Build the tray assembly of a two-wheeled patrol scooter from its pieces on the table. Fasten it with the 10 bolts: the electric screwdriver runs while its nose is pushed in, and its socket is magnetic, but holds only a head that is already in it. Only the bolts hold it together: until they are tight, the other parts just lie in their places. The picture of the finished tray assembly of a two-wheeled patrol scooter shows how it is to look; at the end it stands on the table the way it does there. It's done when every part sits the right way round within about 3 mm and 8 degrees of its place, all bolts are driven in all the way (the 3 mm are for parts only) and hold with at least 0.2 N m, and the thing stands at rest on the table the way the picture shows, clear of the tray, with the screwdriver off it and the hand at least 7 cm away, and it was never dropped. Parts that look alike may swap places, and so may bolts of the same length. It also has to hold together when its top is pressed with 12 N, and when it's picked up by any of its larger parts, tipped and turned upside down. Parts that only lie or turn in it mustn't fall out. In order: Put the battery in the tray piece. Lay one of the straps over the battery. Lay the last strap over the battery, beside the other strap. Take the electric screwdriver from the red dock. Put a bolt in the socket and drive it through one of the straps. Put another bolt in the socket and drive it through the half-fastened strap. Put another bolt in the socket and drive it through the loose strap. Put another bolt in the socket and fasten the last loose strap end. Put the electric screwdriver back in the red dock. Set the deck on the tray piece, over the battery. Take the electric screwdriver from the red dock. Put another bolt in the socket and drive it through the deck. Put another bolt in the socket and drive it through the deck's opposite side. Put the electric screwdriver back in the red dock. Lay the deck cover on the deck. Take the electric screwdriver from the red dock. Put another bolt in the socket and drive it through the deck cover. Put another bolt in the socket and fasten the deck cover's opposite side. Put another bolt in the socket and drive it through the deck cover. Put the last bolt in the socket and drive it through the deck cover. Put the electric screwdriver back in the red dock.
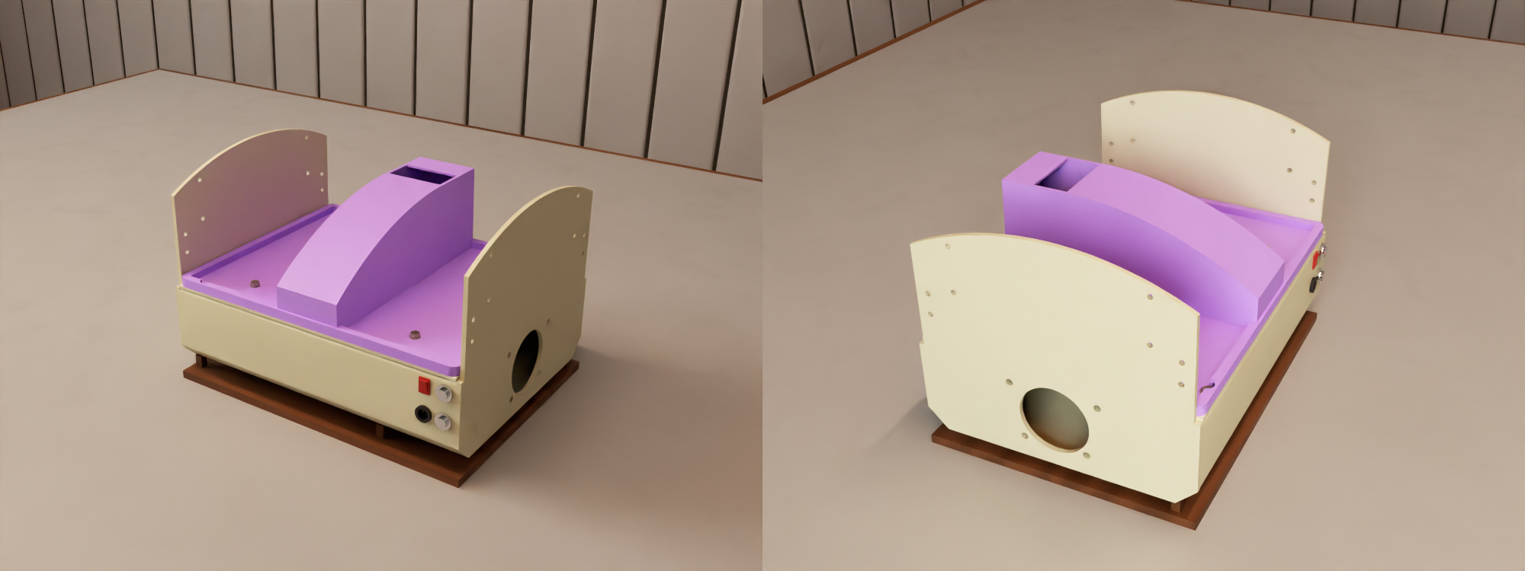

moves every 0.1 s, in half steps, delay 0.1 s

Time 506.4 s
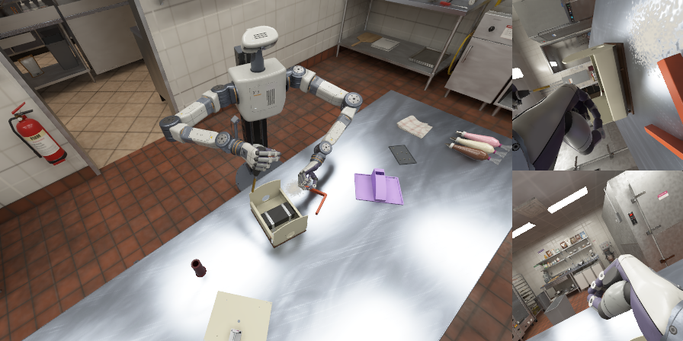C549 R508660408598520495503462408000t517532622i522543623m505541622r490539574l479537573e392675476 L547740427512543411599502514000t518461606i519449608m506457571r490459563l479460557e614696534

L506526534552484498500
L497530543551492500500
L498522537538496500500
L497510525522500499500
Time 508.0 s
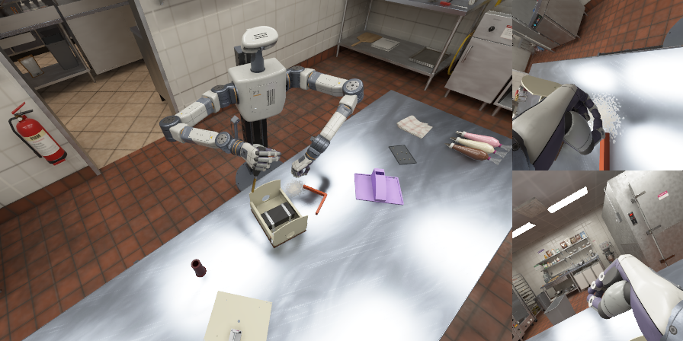C549 R508660408598520495503462408000t517531623i522543623m505541622r490539574l479537573e392675476 L540755463508598481600491499000t518461606i519449608m506457571r490459563l479460557e608674526

L481532551524520509500
L487534532517514506500e491528491
L493534519509508504500
L496532509
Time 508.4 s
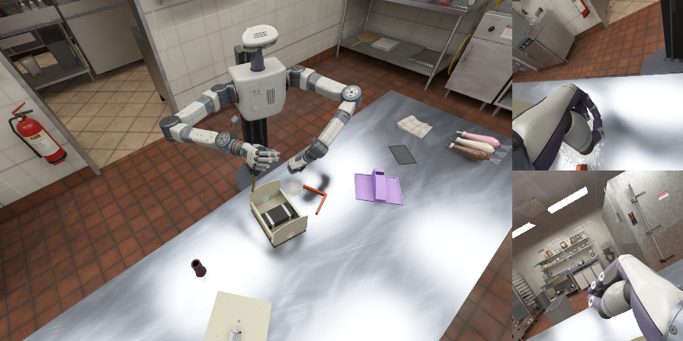C549 R508660408598520495503462408000t517531623i522543623m505541622r490539574l479537573e392675476 L536762475500600499598499482000t517461606i519449607m506457571r490459563l479460557e607682524

L498528504
L500522500
L500514500
L500508500
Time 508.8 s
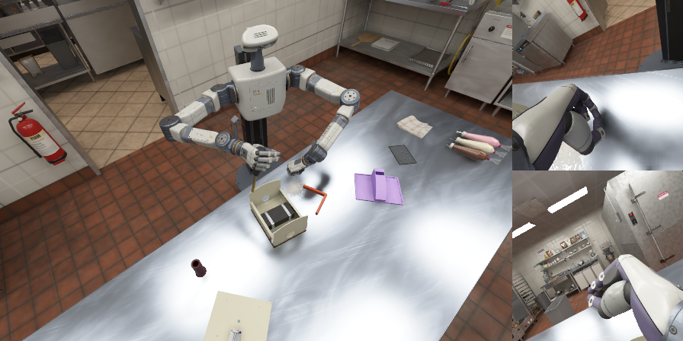C549 R508660408598520495503462408000t517531623i522543623m505541622r490539574l479537573e392675476 L535768476499600500598501481000t517461606i519449607m506457571r490459563l479460557e606686524

hold
hold
hold
hold
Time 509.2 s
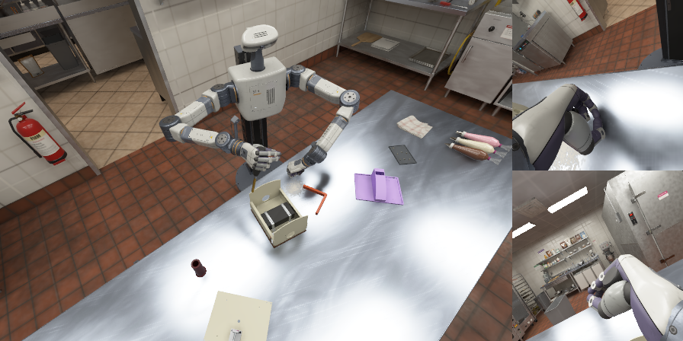C549 R508660408598520495503462408000t517531623i522543623m505541622r490539574l479537573e392675476 L535769476499600500598501481000t517461606i519449607m506457571r490459563l479460557e606687524

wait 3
Lt500499500
hold
Lt500501500i500499500
L500500500t500503500i500497500
Lt500506500i499495500
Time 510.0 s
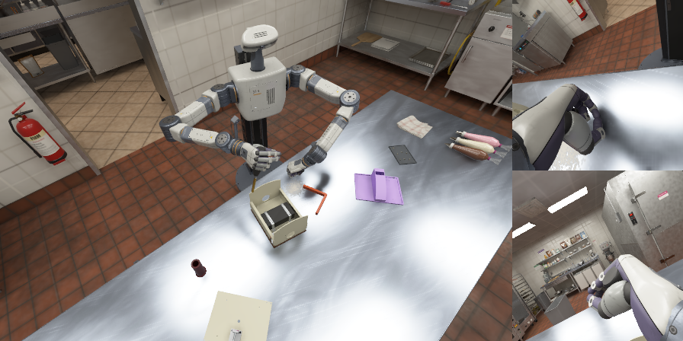C549 R508660408598520495503462408000t517531623i522543623m505541622r490539574l479537573e392675476 L535769476499600500598500481000t517461606i519449607m506457571r490459563l479460557e606687524

Li499491500m500500502r500500501l500500501
Lt500503500i499493500r500500502l500500502
Lm500500502
Lm500500502r500500502
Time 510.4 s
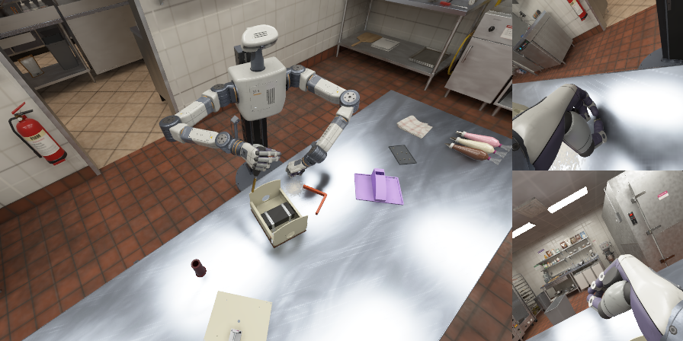C549 R508660408598520495503462408000t517531623i522543623m505541622r490539574l479537573e392675476 L535769476500600500598500481003t517466606i518441607m506457572r490460564l478460557e606687524

L500496500l500500501
L500494500
L499486502r500500501
Rt501504499 L499480502l501501501
